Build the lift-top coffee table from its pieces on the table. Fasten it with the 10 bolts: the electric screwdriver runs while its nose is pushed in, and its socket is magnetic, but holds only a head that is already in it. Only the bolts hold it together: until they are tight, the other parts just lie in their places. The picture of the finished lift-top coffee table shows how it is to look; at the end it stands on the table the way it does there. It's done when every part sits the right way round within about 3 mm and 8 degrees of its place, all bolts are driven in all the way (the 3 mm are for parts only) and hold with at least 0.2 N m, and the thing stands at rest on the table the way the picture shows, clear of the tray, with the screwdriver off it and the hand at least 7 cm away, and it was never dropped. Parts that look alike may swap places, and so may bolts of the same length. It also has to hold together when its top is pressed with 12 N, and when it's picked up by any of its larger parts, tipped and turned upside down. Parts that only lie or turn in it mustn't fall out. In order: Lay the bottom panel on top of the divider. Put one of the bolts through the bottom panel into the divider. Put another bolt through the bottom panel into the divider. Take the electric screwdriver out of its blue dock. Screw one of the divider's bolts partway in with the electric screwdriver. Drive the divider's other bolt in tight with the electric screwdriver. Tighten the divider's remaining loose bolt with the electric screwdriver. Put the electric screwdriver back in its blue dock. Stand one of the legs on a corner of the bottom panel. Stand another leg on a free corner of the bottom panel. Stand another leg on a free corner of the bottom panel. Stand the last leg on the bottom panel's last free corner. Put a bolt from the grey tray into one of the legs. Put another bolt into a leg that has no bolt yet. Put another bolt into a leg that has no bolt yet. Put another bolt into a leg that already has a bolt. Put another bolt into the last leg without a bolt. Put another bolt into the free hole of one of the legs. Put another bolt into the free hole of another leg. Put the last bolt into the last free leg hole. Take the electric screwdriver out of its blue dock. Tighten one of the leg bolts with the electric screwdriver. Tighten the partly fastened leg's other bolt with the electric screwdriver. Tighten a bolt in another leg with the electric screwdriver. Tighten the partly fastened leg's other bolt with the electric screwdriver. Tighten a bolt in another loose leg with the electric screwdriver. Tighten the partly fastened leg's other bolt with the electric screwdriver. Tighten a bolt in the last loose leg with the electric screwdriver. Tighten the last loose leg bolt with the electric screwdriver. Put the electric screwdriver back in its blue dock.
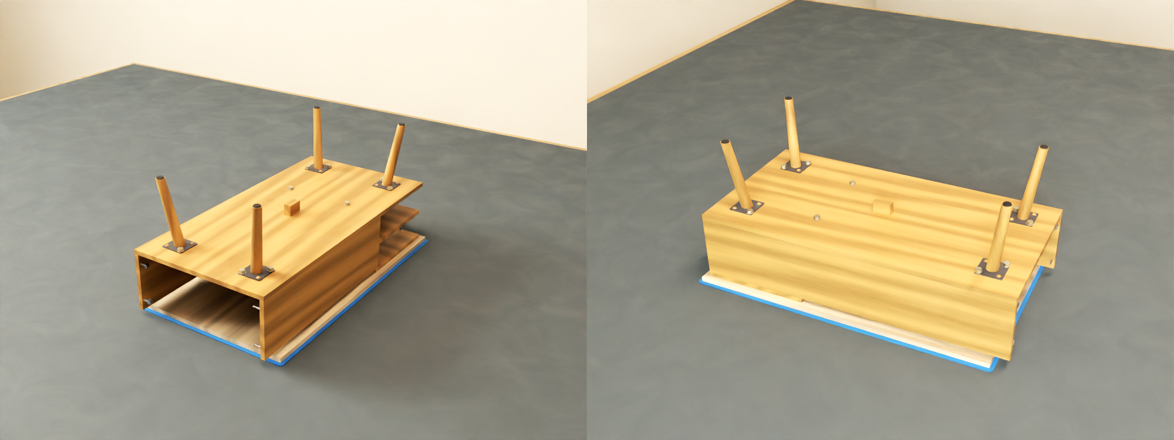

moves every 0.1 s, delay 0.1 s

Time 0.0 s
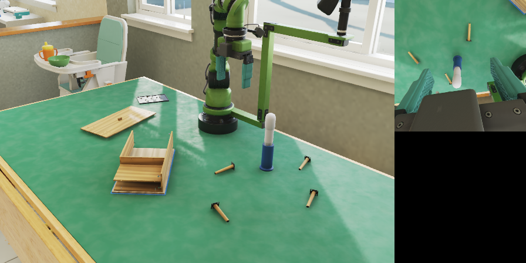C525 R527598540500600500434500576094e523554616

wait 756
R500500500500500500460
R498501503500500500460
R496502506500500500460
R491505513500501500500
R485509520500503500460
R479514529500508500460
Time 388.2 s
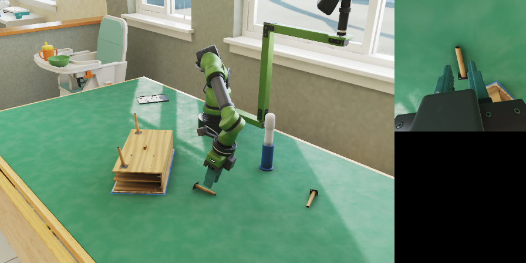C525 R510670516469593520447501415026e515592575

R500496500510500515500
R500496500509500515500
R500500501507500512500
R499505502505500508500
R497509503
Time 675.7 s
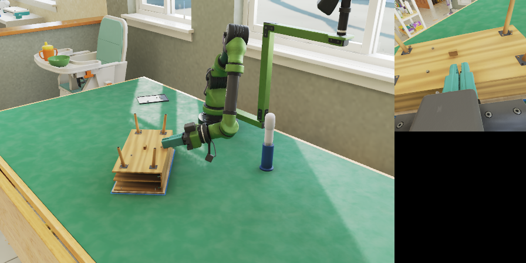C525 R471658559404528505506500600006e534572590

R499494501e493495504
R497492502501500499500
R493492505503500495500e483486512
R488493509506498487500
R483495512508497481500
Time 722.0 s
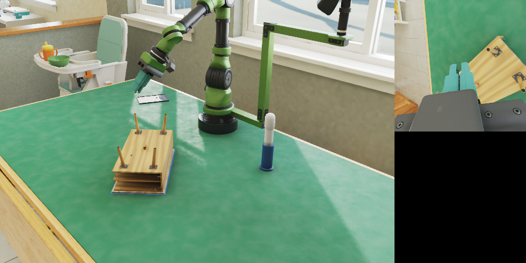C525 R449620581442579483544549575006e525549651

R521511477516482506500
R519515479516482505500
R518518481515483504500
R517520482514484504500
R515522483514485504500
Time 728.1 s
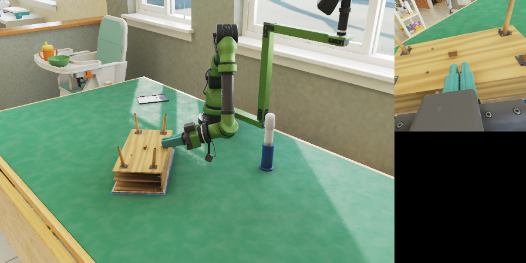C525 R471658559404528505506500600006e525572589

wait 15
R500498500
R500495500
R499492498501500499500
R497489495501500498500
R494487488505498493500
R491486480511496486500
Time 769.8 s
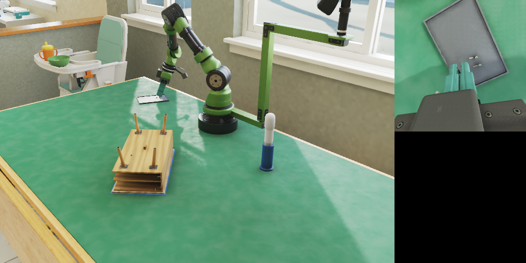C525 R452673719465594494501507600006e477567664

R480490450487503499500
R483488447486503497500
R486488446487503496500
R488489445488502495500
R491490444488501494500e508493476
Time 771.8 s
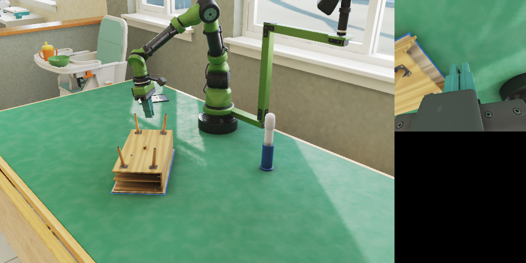C525 R456655608512599503529493595006e514556614

R509494450512504513500e529506482
R509497450509503515500e522505489
R510499450506503515500e516503493
R512500449502503515500e512504494
R513501449500503514500e510504492
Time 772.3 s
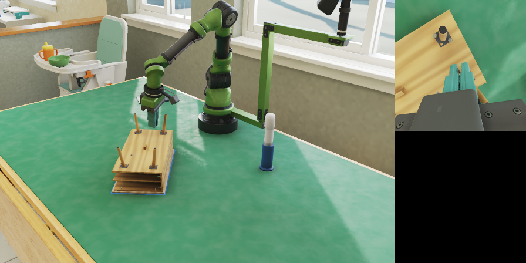C525 R461654581487597519538487592006e525558607

R514502452498502512500e507505492
R515503456496502511500e504504493
R515504465496502508500e503503495
R513505474496501506500e502503495
R508507485
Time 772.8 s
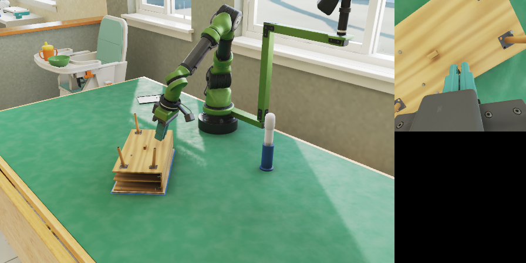C525 R469655560470594515542499591006e528561604

R503510494499500501500e497502496
R500509499
R500507501e495500499
R501505501
R500503501500500500514e495499502
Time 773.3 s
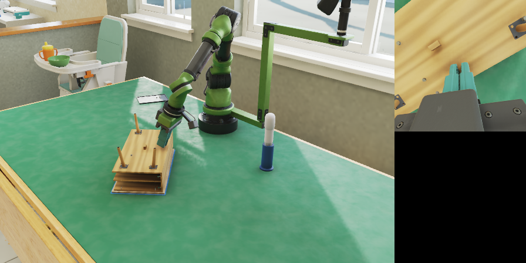C525 R470660559469594514542500591006e526562602

R500502501500500500505
hold
hold
R500499500500500501500
R500498500501498505500
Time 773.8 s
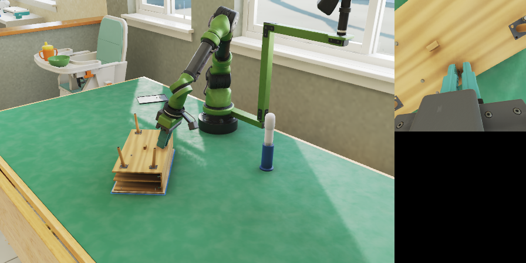C525 R470660559469594514542500591011e526561602

R500498500502496510500e506499501
R500498500504495514500e508500501
R500498500504495515500e509501499
R501499500504494516500
R501499499504493516500
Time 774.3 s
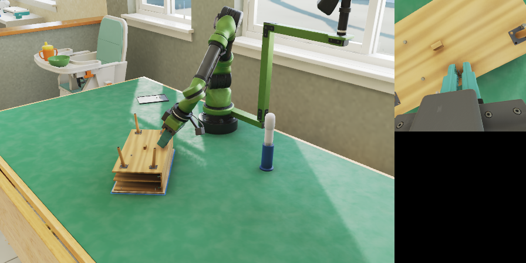C525 R470659559446583516533504594011e530562602

R500499499504494516500
R500498499504494517500
R501498500504494517500
R501499499504494516500
R500499499504494516500
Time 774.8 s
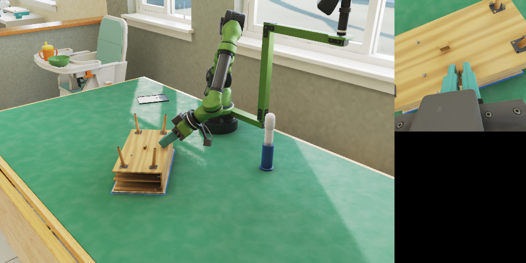C525 R470658559422561514521505598011e533564599

R500500499504494516500
R501499499504493516500
R501499500504493516500
R501499500504494515500
R502500499503495513500e501513487
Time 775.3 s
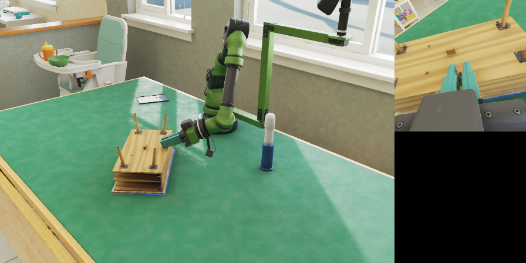C525 R471658559407535507508501600011e535570592

R502501500502497508500
R500501501501499503489e495504495
hold
hold
hold
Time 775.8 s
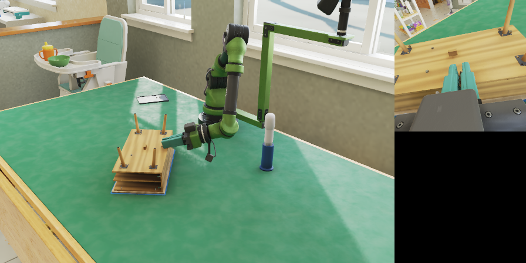C525 R471658559404528505505500600006e534572590

hold
hold
hold
hold
hold
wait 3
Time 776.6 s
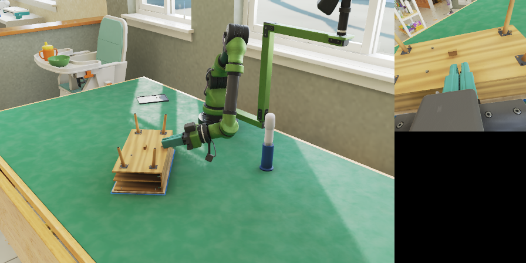C525 R471658559404528505505500600006e534572590

hold
hold
hold
hold
hold
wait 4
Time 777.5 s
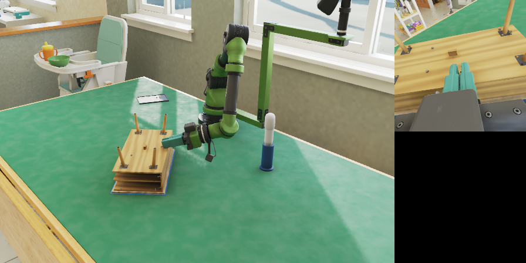C525 R471658559404528505505500600006e534572590

hold
hold
hold
hold
hold
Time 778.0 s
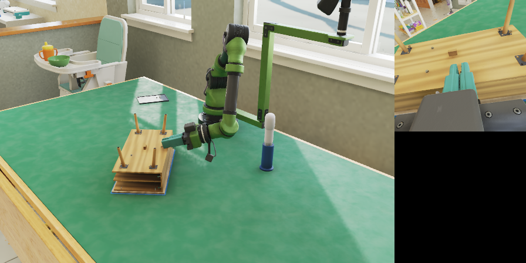C525 R471658559404528505505500600006e534572590

hold
hold
hold
hold
R500499500
R500497500e496498502
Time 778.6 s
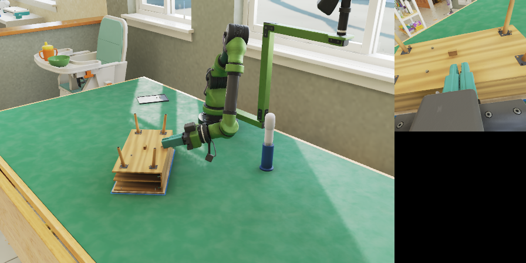C525 R471658559404528505505500600006e534572590

R500494501501500500500e492494504
R501491502505499498500e488490509
R501491504512496494500e481484515
R501494507523492488500
R500497509531488483500e480479526
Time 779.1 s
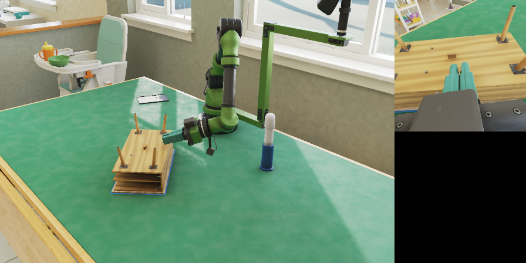C525 R471654561407536505498481598006e527566596

R501499508533484481500
R501499508532482482500
R502500508531480482500
R502500508531478482500
R503500508529476481500
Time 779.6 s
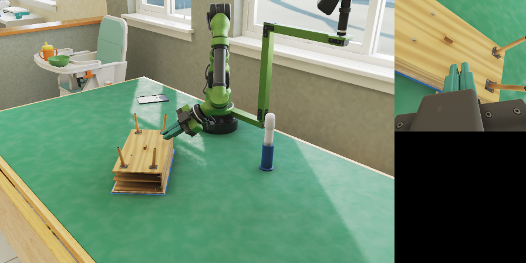C525 R472654565423563505454439564006e520557611

R503500508527475481500
R503500509526473482500
R503500510524471482500
R504500510522470482500
R504499510520469482500
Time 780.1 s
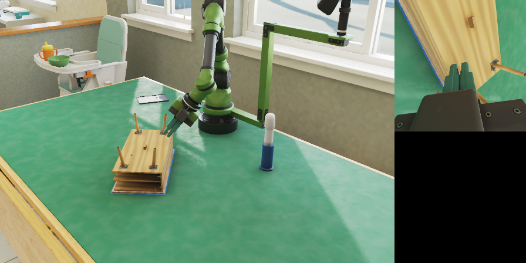C525 R474654570446584505416446502006e516552623

R503499511518467482500
R503498512516466482500
R504498512515465482500
R505498512512464481500
R505498514510463481500
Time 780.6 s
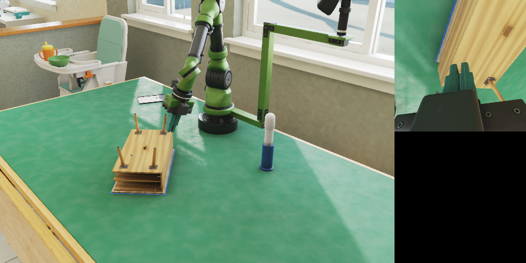C525 R476653576474597505424483438006e515550631

R502499514507466483500
R499503513504474488500
R496507511502484493500
R494510508501493497500
R494509505
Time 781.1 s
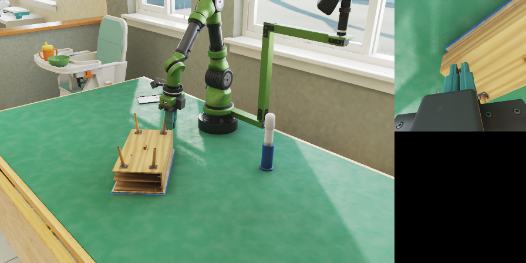C525 R475655582492600504452500412006e513550632

R496506503
R497503501
hold
hold
hold
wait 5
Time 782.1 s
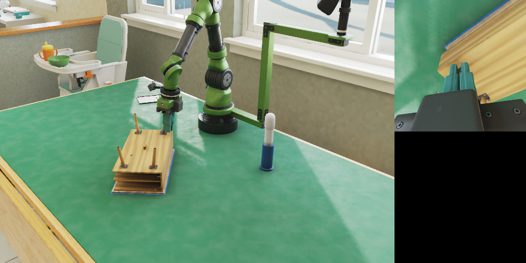C525 R474657583492600504452500412006e512551631

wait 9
R500501500
R500503500498500501500
R500504500497500501500
R499503500497500501500
R499502500
R500502500
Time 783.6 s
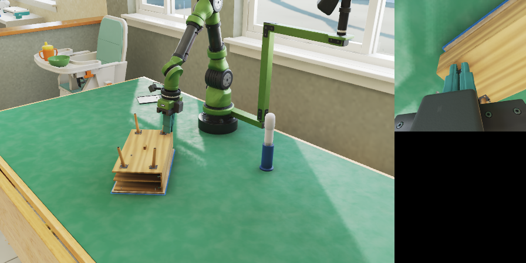C525 R474658583490600501452496412006e512551632

R500501500500499501500
R500501500
R501501501500500500500
hold
R501501501
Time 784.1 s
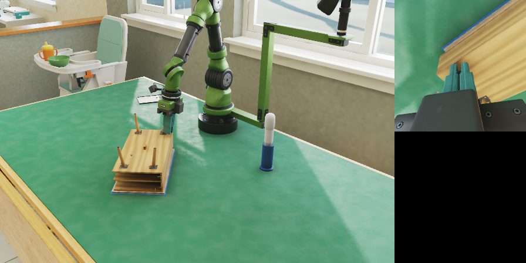C525 R474659583490599501453496412006e513551632

hold
R500502501
R500503500
hold
R500500500
hold
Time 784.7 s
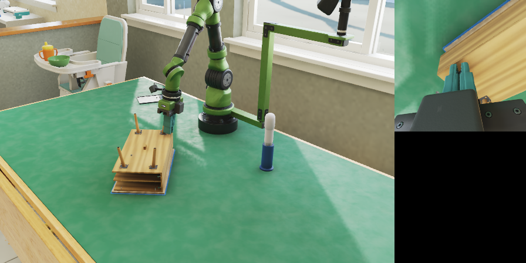C525 R474659583490599501453496412006e513551632

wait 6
R500501500
hold
hold
hold
R500501499
hold
R500501500
R500502501
R500503501
R500504501
R500500500
hold
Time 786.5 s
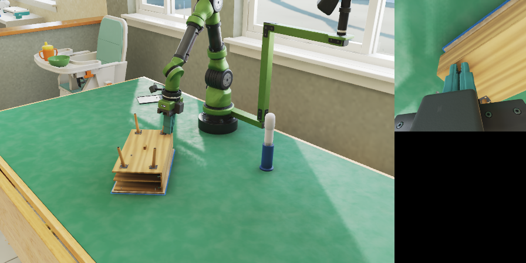C525 R474659583490599501453496412006e513551632

R500500500
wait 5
R500501500
R500503500
hold
hold
hold
R500502500
hold
R499502501
R500502501
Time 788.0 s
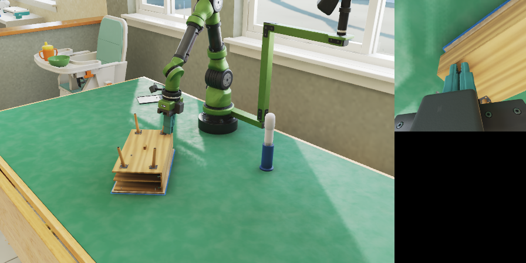C525 R474659583490599501453496412006e513551632

R501502501
R502503500
hold
R502502499
hold
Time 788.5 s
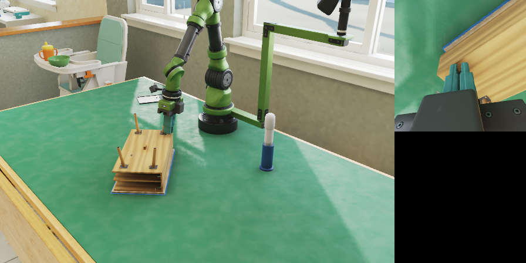C525 R474659583489599501453496412006e513551632

R501502499
R499503499
hold
R498502500
R498502501
